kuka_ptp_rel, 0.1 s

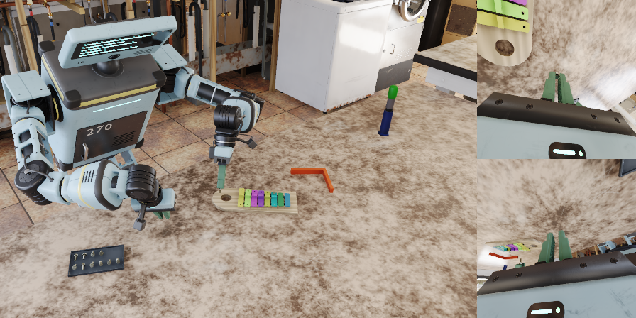R joints 107 19 -62 67 -83 98 88, 577 -68 105, -29 41 -87, -66 -74 -13, 10. L joints 105 37 -61 101 75 -87 105, 579 135 129, 25 -30 -92, 68 -62 39, 7. Torso joints 322. Base. Camera 1482 -535 915, -66 54 -53, 62 78 3

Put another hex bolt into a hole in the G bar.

R: PTP_REL {A1 -0.65, A2 2.80, A3 -0.53, A4 3.63, A5 -1.80, A6 -0.74, A7 -1.54}
R: GRIP(9.8)
L: PTP_REL {A1 0.41, A2 0.13, A3 -0.40, A4 -3.61, A5 0.52, A6 -1.59, A7 -3.20}
L: GRIP(0.1)
